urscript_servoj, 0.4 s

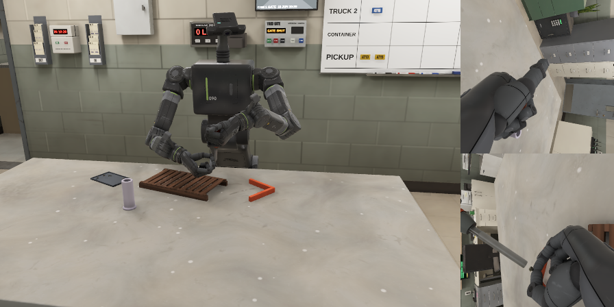R joints 41 11 -32 75 85 -50 65, 568 68 131, -17 98 11, 77 20 -60, 0, tips 18 39 107, 19 51 108, 6 45 63, -10 43 56, -22 42 51. L joints 63 18 -33 67 79 -43 90, 712 39 299, 20 -97 16, -81 -7 59, 0, tips 68 -94 80, 22 -40 71, 5 -34 63, -12 -32 62, -28 -42 72. Torso joints 250. Base. Camera 1930 341 618, -94 -15 -31, -16 99 -1
servoj([0.7175, 0.1908, -0.5581, 1.3069, 1.4780, -0.8786, 1.1392]) # right
rq_move(255) # right
set_thumb([0.018, 0.039, 0.107]) # right
set_index([0.019, 0.051, 0.108]) # right
set_middle([0.006, 0.045, 0.063]) # right
set_ring([-0.010, 0.043, 0.056]) # right
set_little([-0.022, 0.042, 0.051]) # right
servoj([1.1012, 0.3170, -0.5842, 1.1720, 1.3744, -0.7545, 1.5651]) # left
rq_move(255) # left
set_thumb([0.068, -0.094, 0.080]) # left
set_index([0.022, -0.040, 0.071]) # left
set_middle([0.005, -0.034, 0.063]) # left
set_ring([-0.012, -0.032, 0.062]) # left
set_little([-0.028, -0.042, 0.072]) # left
set_torso([0.250])
set_base([0.000, 0.000, 0.0000])

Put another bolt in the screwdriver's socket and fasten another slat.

servoj([0.7376, 0.1853, -0.5590, 1.2924, 1.4790, -0.8883, 1.1375]) # right
set_thumb([0.018, 0.043, 0.105]) # right
set_index([0.020, 0.047, 0.105]) # right
servoj([1.1042, 0.3183, -0.5868, 1.1727, 1.3710, -0.7584, 1.5714]) # left
set_thumb([0.065, -0.095, 0.080]) # left
set_index([0.022, -0.041, 0.066]) # left
set_middle([0.005, -0.037, 0.059]) # left
set_ring([-0.011, -0.034, 0.058]) # left
set_little([-0.028, -0.043, 0.071]) # left
set_base([0.000, 0.000, 0.0003])
